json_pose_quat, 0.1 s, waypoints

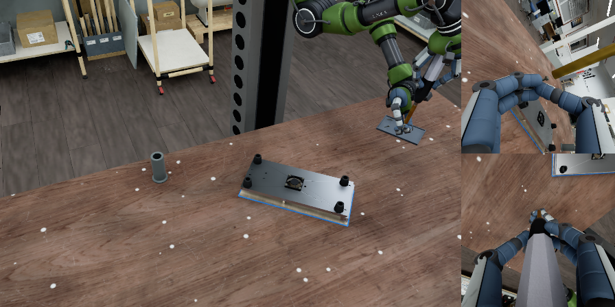R 651 -108 1119, -9 -1 -100, -80 -60 8, 19, tips 0 -18 145, 12 17 146, -12 20 146. L 630 -115 953, 64 -74 -21, -29 -48 83, 0, tips 0 4 129, 12 -4 130, -12 -4 131. Base. Camera 1071 -1044 1683, -59 44 -68, 59 81 2
{"right": {"position": [0.651, -0.108, 1.119], "rotation": [0.027, 0.894, -0.446, -0.038], "gripper": 0.019, "thumb": [0.000, -0.018, 0.145], "index": [0.012, 0.017, 0.146], "middle": [-0.012, 0.020, 0.146]}, "left": {"position": [0.630, -0.115, 0.953], "rotation": [0.507, 0.775, 0.057, 0.373], "gripper": 0.000, "thumb": [0.000, 0.004, 0.129], "index": [0.012, -0.004, 0.130], "middle": [-0.012, -0.004, 0.131]}, "base": [0.000, 0.000, 0.000]}

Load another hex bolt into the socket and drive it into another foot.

{"right": {"position": [0.650, -0.109, 1.117], "rotation": [0.026, 0.896, -0.441, -0.035], "gripper": 0.004, "thumb": [0.000, 0.010, 0.131], "index": [0.012, -0.007, 0.135], "middle": [-0.012, -0.005, 0.135]}, "left": {"middle": [-0.012, -0.003, 0.130]}, "base": [0.000, -0.001, 0.000]}
